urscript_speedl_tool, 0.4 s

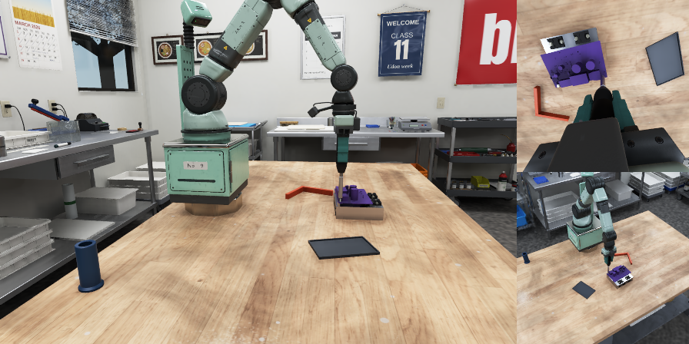R 243 181 989, 0 100 0, -16 0 -99, 33. Camera 372, 0 22 98, 100 2 0

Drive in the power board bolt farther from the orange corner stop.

speedl(in_tool([-0.005, 0.005, 0.000, 0.00, 0.00, 0.00]), a=5)
rq_move(255)
